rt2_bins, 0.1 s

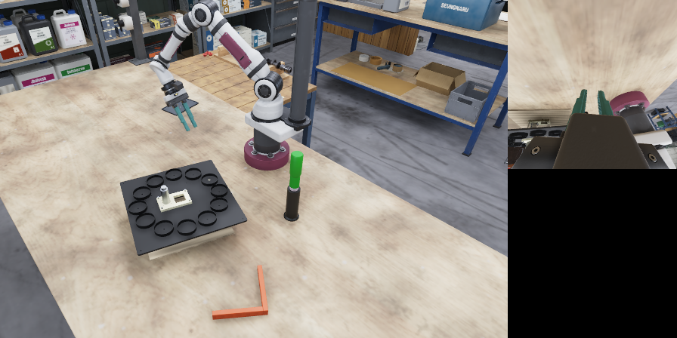R 169 -242 96, -10 51 -85, -97 12 19, 20. Camera 798 796 810, -54 -58 -61, -74 67 1

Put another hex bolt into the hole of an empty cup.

0 120 112 125 118 128 123 191
